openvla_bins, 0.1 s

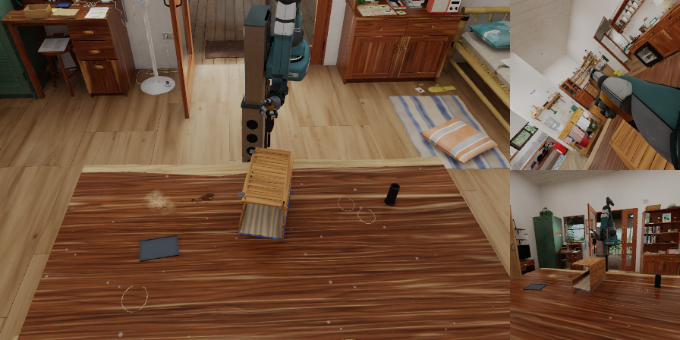R 88 -193 1444, 44 57 -69, -90 28 -33, 0, tips 68 93 79, 21 42 78, 5 38 74. Base. Camera 1282, 1 -73 -69

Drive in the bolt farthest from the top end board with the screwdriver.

119 125 133 128 132 131 0 128 128 128 128 127 128 128 128 128 128 128 128
